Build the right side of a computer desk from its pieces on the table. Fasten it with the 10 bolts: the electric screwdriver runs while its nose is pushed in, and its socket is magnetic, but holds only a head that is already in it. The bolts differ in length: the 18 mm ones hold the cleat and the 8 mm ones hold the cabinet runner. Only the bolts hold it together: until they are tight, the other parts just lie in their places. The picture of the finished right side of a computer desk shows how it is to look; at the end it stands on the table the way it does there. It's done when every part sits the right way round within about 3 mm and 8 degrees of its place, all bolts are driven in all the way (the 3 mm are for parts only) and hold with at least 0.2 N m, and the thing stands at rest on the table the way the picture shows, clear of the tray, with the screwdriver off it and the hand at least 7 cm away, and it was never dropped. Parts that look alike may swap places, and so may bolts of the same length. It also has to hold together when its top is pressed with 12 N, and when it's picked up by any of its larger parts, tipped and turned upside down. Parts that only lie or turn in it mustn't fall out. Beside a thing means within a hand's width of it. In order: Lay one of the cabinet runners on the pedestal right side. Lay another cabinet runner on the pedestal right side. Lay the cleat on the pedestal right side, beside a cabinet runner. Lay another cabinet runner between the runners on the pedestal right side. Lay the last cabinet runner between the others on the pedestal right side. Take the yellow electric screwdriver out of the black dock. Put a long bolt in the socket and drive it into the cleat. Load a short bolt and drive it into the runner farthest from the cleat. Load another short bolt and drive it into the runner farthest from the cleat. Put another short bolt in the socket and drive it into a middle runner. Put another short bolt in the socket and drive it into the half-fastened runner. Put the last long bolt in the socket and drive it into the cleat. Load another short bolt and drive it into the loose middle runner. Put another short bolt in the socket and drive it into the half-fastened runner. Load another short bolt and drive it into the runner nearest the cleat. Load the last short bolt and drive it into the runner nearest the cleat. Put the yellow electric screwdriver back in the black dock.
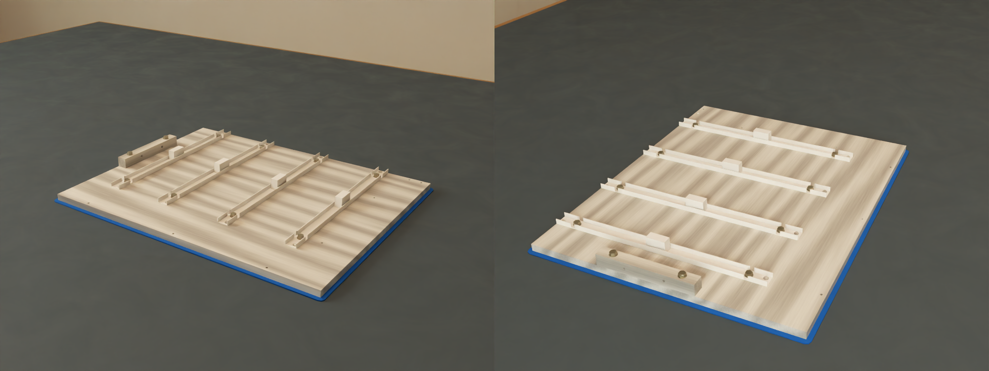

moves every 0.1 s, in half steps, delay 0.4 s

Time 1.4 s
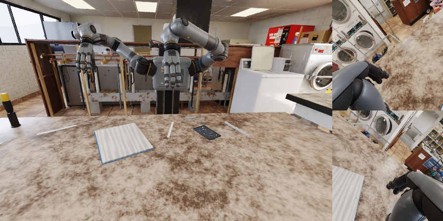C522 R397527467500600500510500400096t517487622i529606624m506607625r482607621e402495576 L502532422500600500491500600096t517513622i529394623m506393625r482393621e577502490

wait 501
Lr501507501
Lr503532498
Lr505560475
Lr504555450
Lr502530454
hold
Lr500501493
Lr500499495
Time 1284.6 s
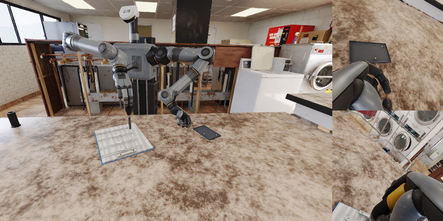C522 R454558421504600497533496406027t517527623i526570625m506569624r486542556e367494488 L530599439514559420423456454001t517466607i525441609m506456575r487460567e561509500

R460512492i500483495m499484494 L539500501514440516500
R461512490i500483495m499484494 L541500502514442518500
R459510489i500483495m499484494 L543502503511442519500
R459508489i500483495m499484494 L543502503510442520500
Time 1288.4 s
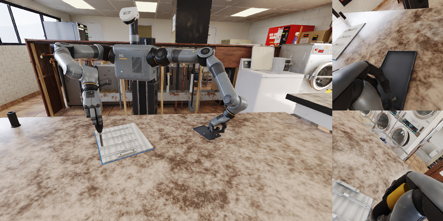C522 R423577412504600497533496406027t517527623i526570625m506569624r486542556e350506494 L577613448516599504597485480001t517466607i525441609m506456575r487460567e561510500

Ri500483495m499484494
Ri500483495m499484494
Ri500483495m499484493
Ri500483495m499484493
Ri500483495m499484494
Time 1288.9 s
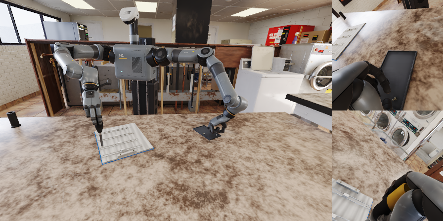C522 R423577412504600497533496406027t517527623i526570625m506570624r486542556e350506494 L577613448516599504597485480001t517466607i525441609m506456575r487460567e561510500

Ri500483495m499484494
Ri500483495m499484494
Ri500483495m499484494
Ri500483495m499484494
Ri500483495m499484494
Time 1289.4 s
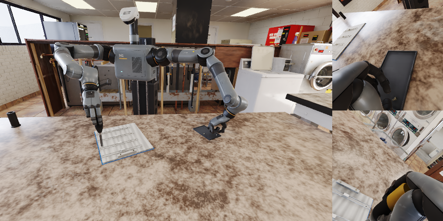C522 R423577412504600497533496406027t517527623i526570625m506570624r486542556e350506494 L577613448516599504597485480001t517466607i525441609m506456575r487460567e561510500

Ri500483495m499484494
Ri500483495m499484494
Ri500483495m499484493
Ri500483495m499484493
Ri500483495m499484494
Ri500483495m499484494
Ri500483495m499484494
Ri500483495m499484494
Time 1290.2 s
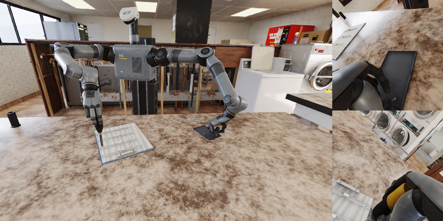C522 R423577412504600497533496406027t517527623i526570625m506569624r486542556e350506494 L577613448516599504597485480001t517466607i525441609m506456575r487460567e561510500

Ri500483495m499484494
Ri500483495m499484494
Ri500483495m499484494
Ri500483495m499484494
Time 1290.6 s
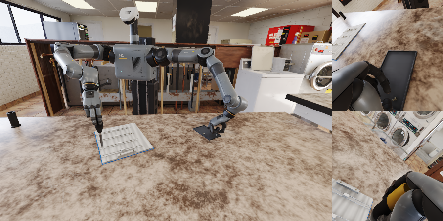C522 R423577412504600497533496406027t517527623i526570625m506570624r486542556e350506494 L577613448516599504597485480001t517466607i525441609m506456575r487460567e561510500

Ri500483495m499484493
Ri500483495m499484493
Ri500483495m499484494
Ri500483495m499484494
Ri500483495m499484494
Ri500483495m499484494
Ri500483495m499484494
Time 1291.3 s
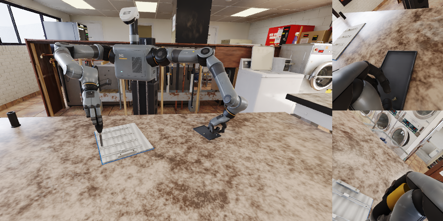C522 R423577412504600497533496406027t517527623i526570625m506569624r486542556e350506494 L577613448516599504597485480001t517466607i525441609m506456575r487460567e561510500

Ri500483495m499484494
Ri500483495m499484494
Ri500483495m499484494
Ri500483495m499484494
Ri500483495m499484493
Ri500483495m499484493
Ri500483495m499484494
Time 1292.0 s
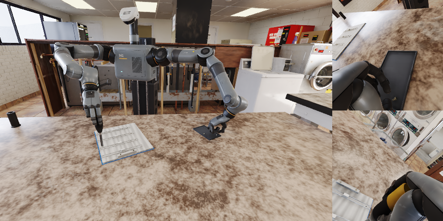C522 R423577412504600497533496406027t517527623i526570625m506570624r486542556e350506494 L577613448516599504597485480001t517466607i525441609m506456575r487460567e561510500

Ri500483495m499484494
Ri500483495m499484494
R501500503i500483495m499484494
R500504504i500483495m499484494
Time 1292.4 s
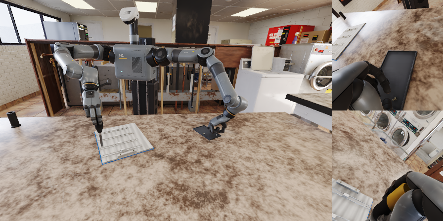C522 R423577412504600497533496406027t517527623i526570625m506569624r486542556e350506494 L577613448516599504597485480001t517466607i525441609m506456575r487460567e561510500

R500508504i500483495m499484494
R499506502i500483495m499484494
R502502501i500483495m499484494
R502502501i500483495m499484493
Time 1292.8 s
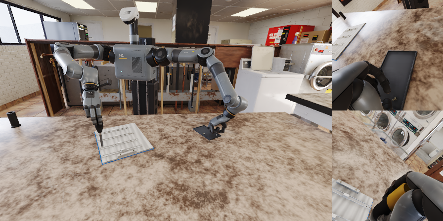C522 R423577412503600497533496406027t517527623i526570625m506570624r486542556e350507494 L577613448516599504597485480001t517466607i525441609m506456575r487460567e561510500

R501502503i500483495m499484493
R499502502i500483495m499484494
R499502502i500483495m499484494
Ri500483495m499484494
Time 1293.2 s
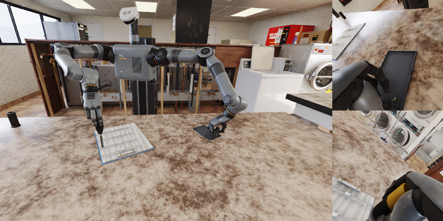C522 R423579412504600497533496406027t517527623i526570625m506570624r486542556e350507494 L577613448516599504597485480001t517466607i525441609m506456575r487460567e561510500

R501500503i500483495m499484494
R500502500i500483495m499484494
R500504500i500483495m499484494
R500498500i500483495m499484494
